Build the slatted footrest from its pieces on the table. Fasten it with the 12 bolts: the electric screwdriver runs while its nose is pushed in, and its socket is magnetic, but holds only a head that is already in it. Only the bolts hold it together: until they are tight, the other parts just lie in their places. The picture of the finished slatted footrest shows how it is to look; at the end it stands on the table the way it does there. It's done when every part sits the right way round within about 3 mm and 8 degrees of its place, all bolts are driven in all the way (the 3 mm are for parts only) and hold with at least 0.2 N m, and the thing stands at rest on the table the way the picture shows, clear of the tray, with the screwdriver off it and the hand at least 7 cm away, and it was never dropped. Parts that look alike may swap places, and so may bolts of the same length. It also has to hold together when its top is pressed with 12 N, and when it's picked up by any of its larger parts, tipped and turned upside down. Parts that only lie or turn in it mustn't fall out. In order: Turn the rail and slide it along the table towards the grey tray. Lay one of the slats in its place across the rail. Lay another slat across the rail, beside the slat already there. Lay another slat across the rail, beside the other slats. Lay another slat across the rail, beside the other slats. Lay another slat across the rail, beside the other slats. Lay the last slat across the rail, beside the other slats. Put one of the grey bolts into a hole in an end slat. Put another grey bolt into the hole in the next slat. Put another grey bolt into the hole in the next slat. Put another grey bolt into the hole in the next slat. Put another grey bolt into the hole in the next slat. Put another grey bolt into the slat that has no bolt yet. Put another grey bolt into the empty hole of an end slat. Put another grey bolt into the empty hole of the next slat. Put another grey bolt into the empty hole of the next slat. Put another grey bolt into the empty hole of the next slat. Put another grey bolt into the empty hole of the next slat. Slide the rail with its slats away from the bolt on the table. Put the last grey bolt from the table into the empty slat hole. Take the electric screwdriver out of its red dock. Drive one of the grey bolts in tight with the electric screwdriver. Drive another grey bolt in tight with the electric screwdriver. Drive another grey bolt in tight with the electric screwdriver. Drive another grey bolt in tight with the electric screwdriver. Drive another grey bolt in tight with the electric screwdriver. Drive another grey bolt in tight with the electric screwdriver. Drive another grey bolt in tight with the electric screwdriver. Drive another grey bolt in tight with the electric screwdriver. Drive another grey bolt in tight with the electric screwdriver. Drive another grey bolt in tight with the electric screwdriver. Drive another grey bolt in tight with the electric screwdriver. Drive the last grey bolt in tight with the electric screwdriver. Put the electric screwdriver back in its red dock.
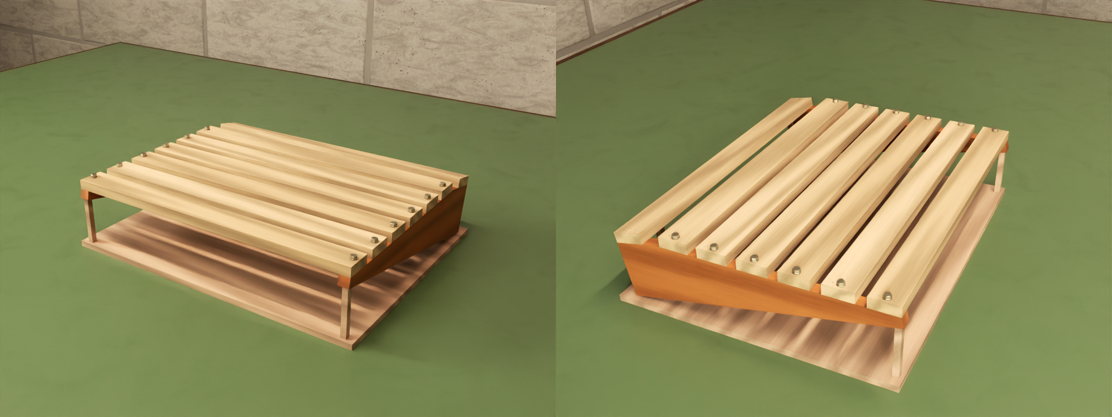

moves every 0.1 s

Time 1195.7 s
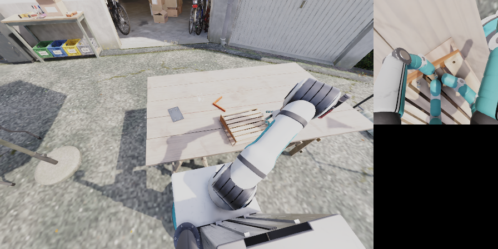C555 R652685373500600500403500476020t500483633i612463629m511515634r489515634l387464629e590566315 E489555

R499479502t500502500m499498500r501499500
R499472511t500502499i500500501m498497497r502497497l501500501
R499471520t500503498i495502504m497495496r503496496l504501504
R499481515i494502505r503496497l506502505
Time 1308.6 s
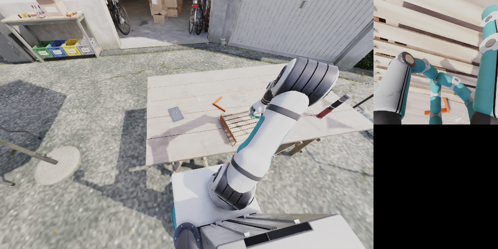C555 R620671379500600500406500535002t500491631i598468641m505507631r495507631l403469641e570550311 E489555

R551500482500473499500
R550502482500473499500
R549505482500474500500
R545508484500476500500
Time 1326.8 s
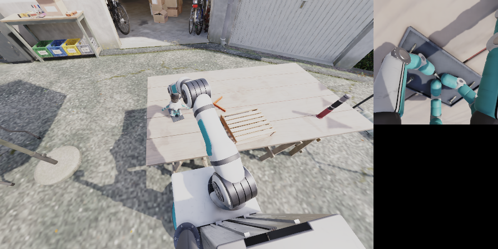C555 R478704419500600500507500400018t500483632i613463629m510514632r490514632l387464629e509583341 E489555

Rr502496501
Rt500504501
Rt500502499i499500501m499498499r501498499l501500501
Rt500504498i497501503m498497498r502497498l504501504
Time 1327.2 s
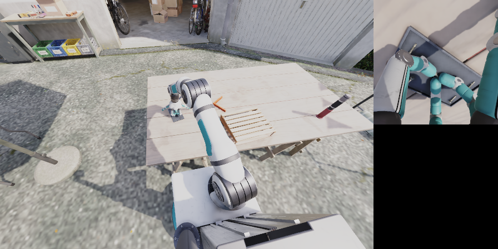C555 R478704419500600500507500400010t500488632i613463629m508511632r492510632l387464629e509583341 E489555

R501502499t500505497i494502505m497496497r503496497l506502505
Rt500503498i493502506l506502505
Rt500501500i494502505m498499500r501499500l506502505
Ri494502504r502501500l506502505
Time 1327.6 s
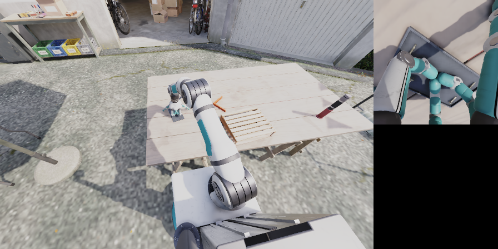C555 R478704419500600500507500400004t500490631i607465635m507508630r493507630l393465634e509583341 E489555

Ri496501503
R501498499i496501503
R501495499t500500499i495502503l504501503
R502490499t500501499i496501503m498499499r502499499l503501502
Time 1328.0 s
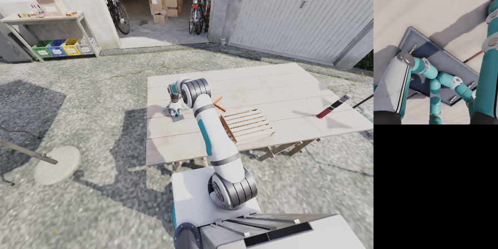C555 R478703419500600500507500400005t500490631i603466637m507508631r493508631l396466637e509583341 E489555

R502486499
R501485499500501500500i498501501l501500501
R501487499500502499500i499501501l502500501
R499488497502509497500l501500501
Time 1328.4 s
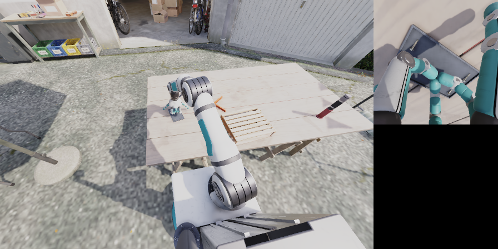C555 R478699419501600500506500400004t500491630i600468639m507508631r493508631l397467638e510580339 E489555

R497488496503518495500l499500499
R495490494505528494500l499500499
R494495493507534492500i500499499l498500499
R493498493509537491500i501499499l501500500
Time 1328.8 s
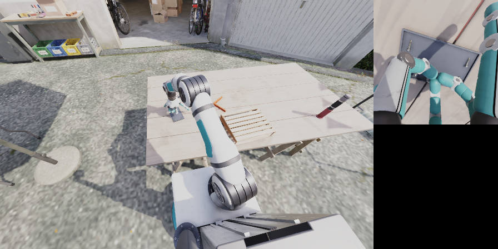C555 R477695417511599505469508405004t500491630i600468639m507508631r493508631l398467638e506577336 E489555

R493499493511538492500i500500499
R493499493512538493500i499500500l501500500
R493500493514538493500l502501501
R493502494514536493500
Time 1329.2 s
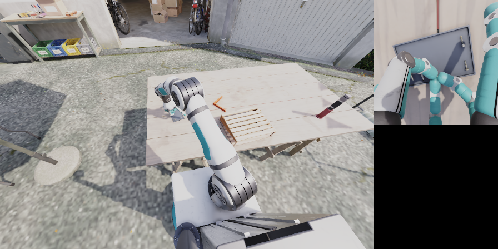C555 R474695415527596511426528438004t500491630i599467639m507508631r493508631l399467638e500578334 E489555

R495506495511527495500
R498508496507516497500
R500511498504507499500
R500511499
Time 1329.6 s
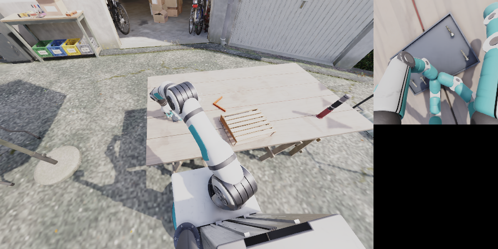C555 R472698413535592514415538464004t500491630i599467639m507508631r493508631l400468639e496582333 E489555

R501509500
R501505499
R501502499
hold
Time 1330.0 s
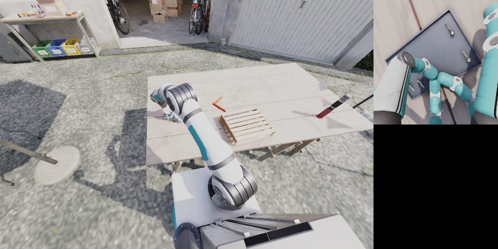C555 R472701413535592514415538465004t500491630i599467639m507508631r493508631l400468639e495584334 E489555

hold
hold
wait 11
R500501499i499501501l501500501
R499503499i498501502l502500502
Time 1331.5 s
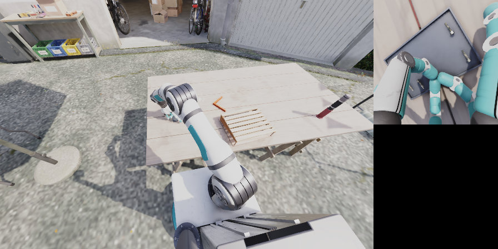C555 R472702414535592514415538465004t500491630i599468639m507508631r493507631l401468640e495584334 E489555

Ri497501502l503501502
R500502499i496501502l504501502
R499502498r502501500l502501501
R497501497500501499500m497501500l501500501
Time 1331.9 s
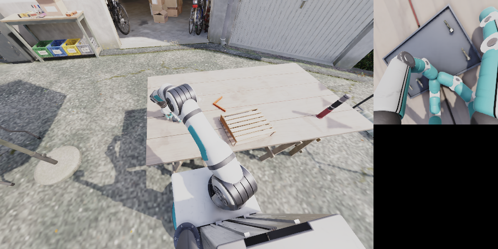C555 R471702414535593514415538465003t500491630i595469642m507506631r493506631l404469642e495585334 E489555

R497499497501501498500
R498497498502500496500i501500500
R498495497502500495500l499500499
R497495497502500496500t500500501i502500500
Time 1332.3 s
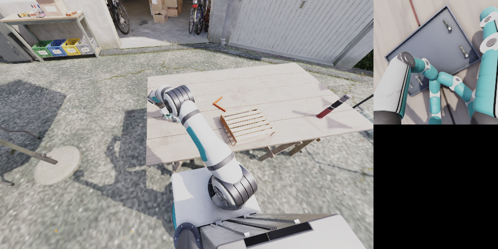C555 R470701413540590516417544466004t500491630i596469642m507507632r493507632l404469642e493586333 E489555

R496497497501500497500r503500499
R496499497i501500499
R497501498499500502500i501499499
R499501499498500507500m497499499r503500499
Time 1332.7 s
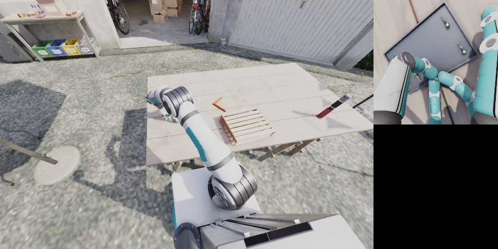C555 R469701412540590516416543466004t500491631i597468641m508507632r492507632l403469641e492587333 E489555

R500502498496500512500t500501500r503500499
R500502498494499514500i499500500
R500502499494500514500
R500501500495500513500r502499499
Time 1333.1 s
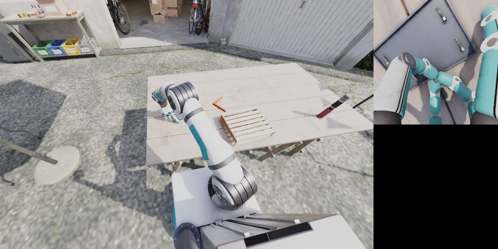C555 R468703412522597509410524464002t500492631i596468641m506506632r493507632l403469641e497583334 E489555

R501501499496500510500i501500500
R501499498497500507500
R502496499
R502493500
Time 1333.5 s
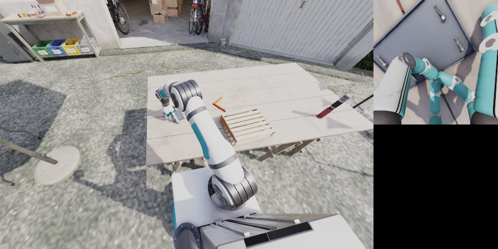C555 R468702412514599505408515463002t500492631i598468641m506506632r493507632l403469641e500581335 E489555

R502489500t500501499m498500499
R502485499498500503500
R502482499496500510500
R502483500495500512500
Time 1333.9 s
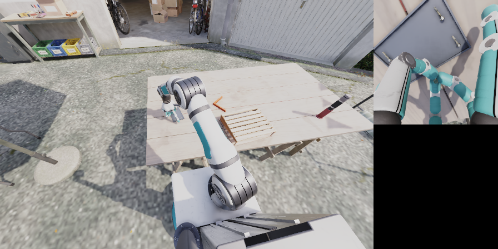C555 R468697411508600503408508462002t500492631i598468641m506506631r493507632l403469641e503577335 E489555

R502489501497500508500
hold
R500499499
hold
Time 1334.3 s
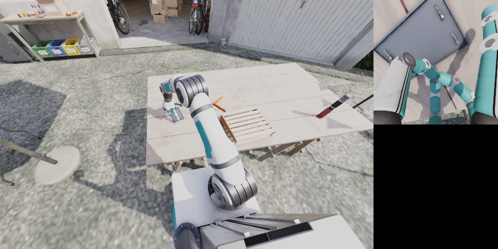C555 R467695412501600500407501462002t500492631i598468641m506506631r493507632l403469641e505576335 E489555

hold
hold
hold
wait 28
R504496499500502500500
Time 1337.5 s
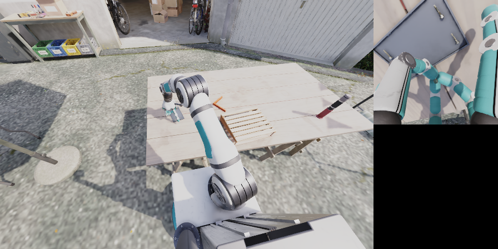C555 R467695412501600500407501462002t500492631i598468641m506506631r493507632l403469641e505576335 E489555

R508492497500505500500
R514485496500511500500
R520478496500517500500
R527471495500523500500
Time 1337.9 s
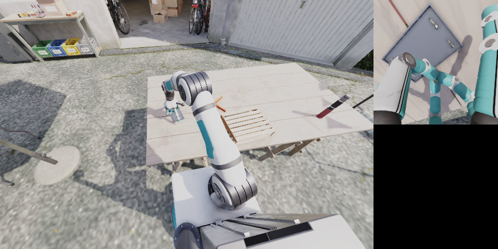C555 R473689410501600500403501477002t500492631i598468641m506506631r493507632l403469641e508570333 E489555

R534467493500528500500
R538466492500532500500
R540468492500535500500
R541474491499537500500
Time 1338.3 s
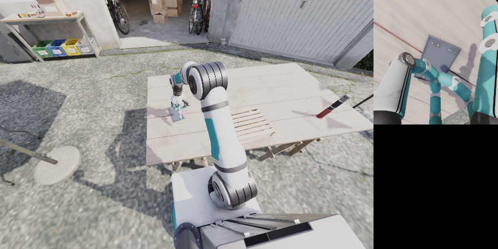C555 R487676407501600500403500523001t500492631i598468641m506506631r494507632l403469641e517558326 E489555

R544481489499539500500
R547489488500541500500
R551493487500543500500m500499500
R552496487500544500500
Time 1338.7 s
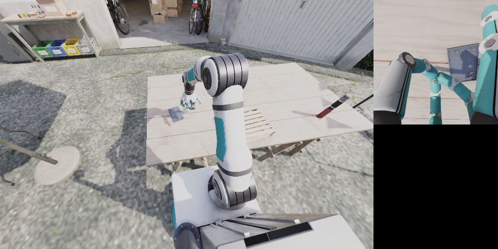C555 R507671402500600500433500574001t500492631i598468641m505506631r494507632l403469641e526550320 E489555

R551498487499544500500
R551500488499544500500
R552500487500545499500
R553500487500545499500r501499499
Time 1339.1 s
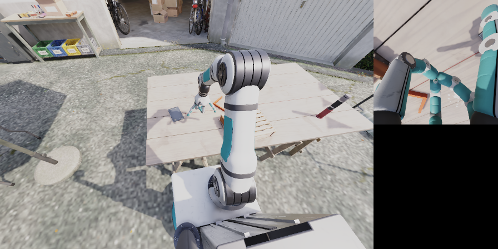C555 R528671397500600500492500600001t500492631i598468641m506506631r494507632l403469641e535546316 E489555

R552500488500545500500
R551500489500545500500
R551500489500544499500
R550502489500543499500
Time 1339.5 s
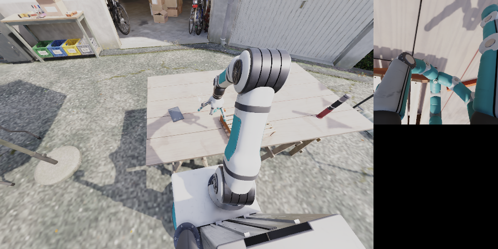C555 R550671392500600500555500583001t500492631i598468641m506506631r494507632l403469641e543544313 E489555

R548506488500543500500r500498499
R543509488500539500500m500499500
R537511489500533500500r502499499
R528510492500524499500
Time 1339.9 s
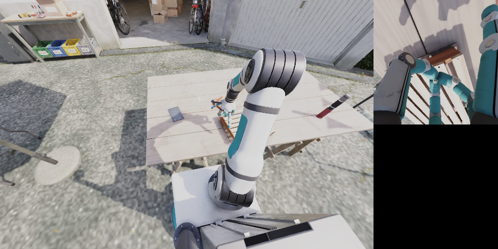C555 R568675388499600500592501540001t500492631i598468641m506506631r494507632l403469641e550545313 E489555

R519509495500516499500
R510505497500509499500t500501500
R504502498500504500500m498500500
hold
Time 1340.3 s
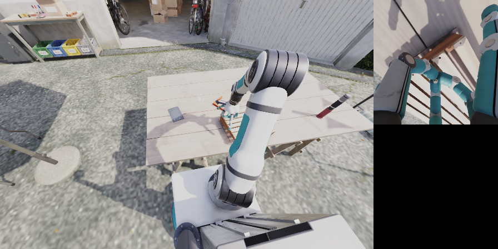C555 R573678386500600500597500524001t500492631i598468641m506506631r494507632l403469641e553546314 E489555

hold
Rr502498499
hold
Rm499499499
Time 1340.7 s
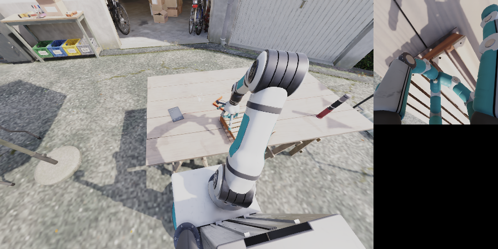C555 R573678386500600500597500525000t500492631i598468641m505506632r495507632l403469641e553546314 E489555

hold
Rt500502499
hold
hold
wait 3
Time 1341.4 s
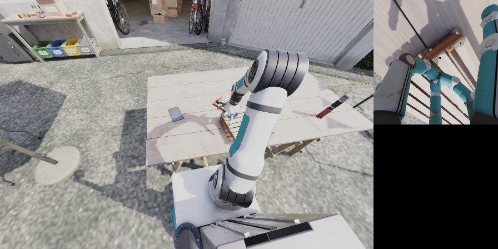C555 R573678386500600500597500525000t500492631i598468641m505506632r495507632l403469641e553546314 E489555

R500501501
R499505503
R498510505
R497515506
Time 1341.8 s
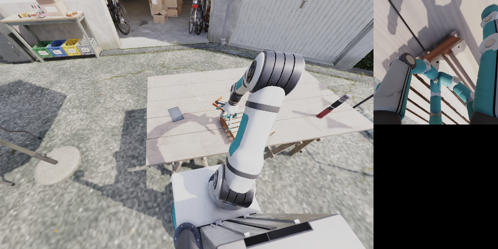C555 R573681388500600500597500525000t500492631i598468641m505506632r495507632l403469641e553547316 E489555

R497515505500501500500
R498510502
R499505500
hold
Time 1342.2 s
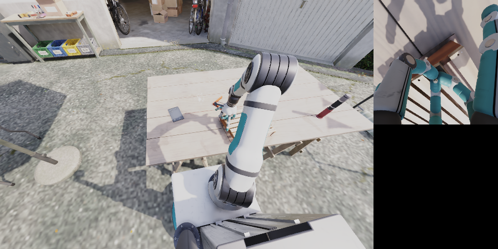C555 R572685389500600499597500524000t500492631i598468641m505506632r495507632l403469641e553550320 E489555

R500500499
Rm499498499
hold
hold
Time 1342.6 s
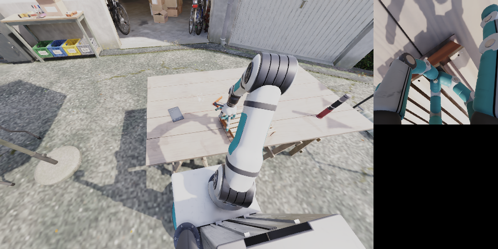C555 R572685389500600500597500524000t500492631i598468641m506505632r495507632l403469641e553550320 E489555

Rm499499499
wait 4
R500500500
R500501500
R500503499
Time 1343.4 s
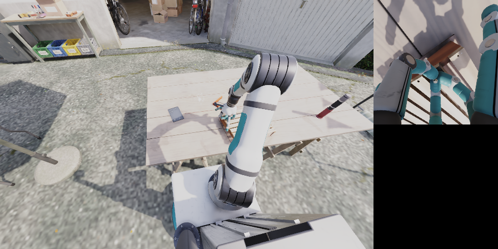C555 R572685389500600499597500524000t500492631i598468641m506505632r495507632l403469641e553550320 E489555

R500504499
hold
hold
hold
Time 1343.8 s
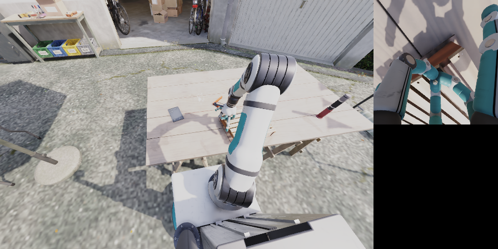C555 R572686389500600500597500524000t500492631i598468641m506505631r495506632l403469641e553551321 E489555

hold
hold
hold
hold
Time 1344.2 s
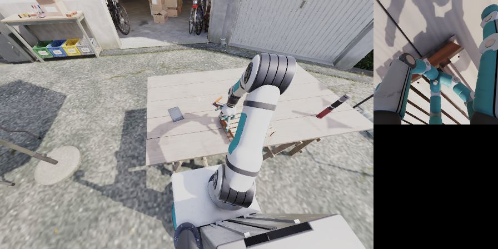C555 R572686389500600500597500524000t500492631i598468641m506505631r495506632l403469641e553551321 E489555

hold
hold
R500499499
R500496499
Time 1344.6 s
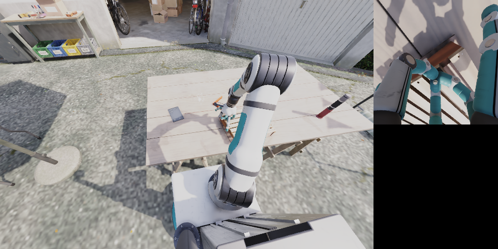C555 R572686389500600500597500524000t500492631i598468641m506505631r495506632l403469641e553551321 E489555

R500495499
hold
Rr501498498
hold
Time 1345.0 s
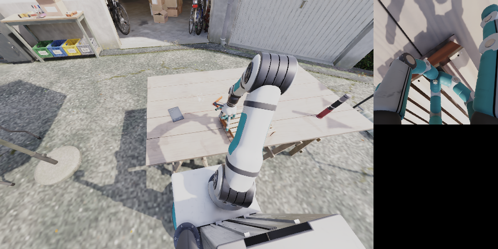C555 R572685389500600500597500524000t500492631i598468641m506505632r495507632l403469641e553550320 E489555

R500499499m500499500
hold
hold
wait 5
R500500498
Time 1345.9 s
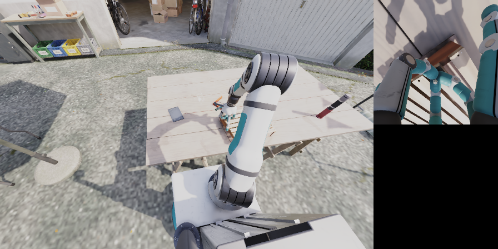C555 R572685389500600500597500524000t500492631i598468641m506505632r495507632l403469641e553550320 E489555

R500501498
R501502499
R501503500
R500503500
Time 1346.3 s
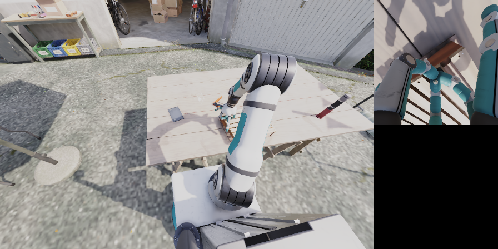C555 R572686389500600499597500524000t500492631i598468641m506505631r495506632l403469641e553550320 E489555

R500501499
Rm499500500
hold
hold
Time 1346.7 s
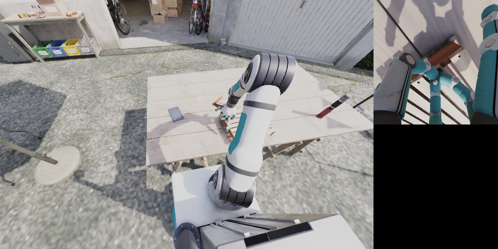C555 R572686389500600500597500524000t500492631i598468641m506505631r495506632l403469641e553551320 E489555

hold
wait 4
R500500499
R500497499
R500495499
